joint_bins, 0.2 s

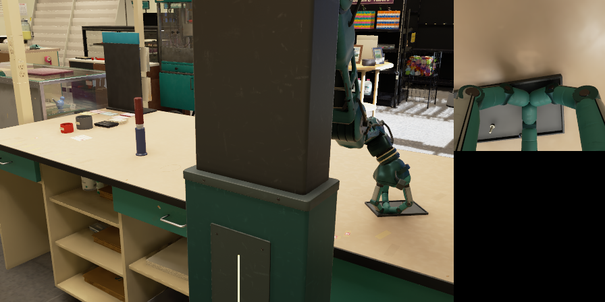R joints -5 27 53 -40 -85 -81, 521 -30 0, 0 0 -100, -3 100 0, 1, tips 0 -9 136, 8 4 136, -7 4 136. Torso joints 721. Base. Camera -713 -377 543, 77 57 -28, 60 -80 -1

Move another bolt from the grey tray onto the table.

128 128 128 128 128 128 0 128 128 128 128 128 128 128 128 128 128 128 128 128
